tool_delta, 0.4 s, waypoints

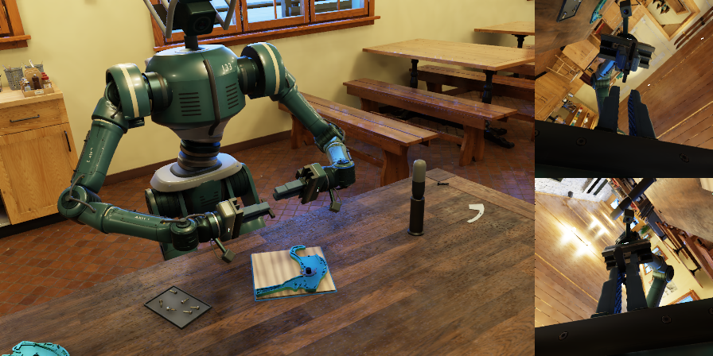R -50 543 1069, 88 -2 47, -22 87 44, 8. L -9 527 1121, -87 0 -49, 24 -86 -44, 13. Base. Camera 740, -3 39 92, 100 7 0

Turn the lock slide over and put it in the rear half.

R500500500500500500492 L500500500500500500501 B499548500
